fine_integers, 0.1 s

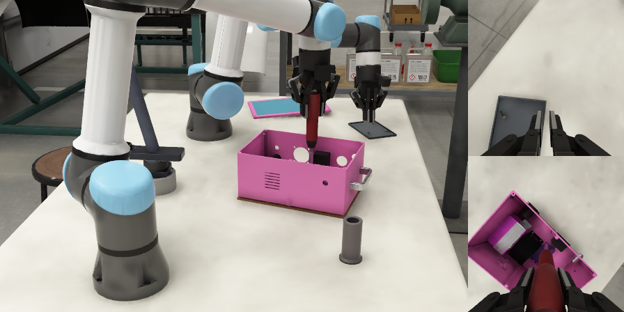R 396 44 218, 0 0 -100, 87 49 0, 37. L 561 437 75, 6 -28 -96, -85 -52 10, 10. Camera 427 -1422 690, -14 91 -38, 99 15 -2
39603,4419,21816,-15814,-27115,51,3678,56079,43718,7526,25471,-13970,2765,1000

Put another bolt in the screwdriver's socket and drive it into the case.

39606,4426,21911,-15815,-27115,57,2731,56786,44850,6624,24973,-15441,3638,1000
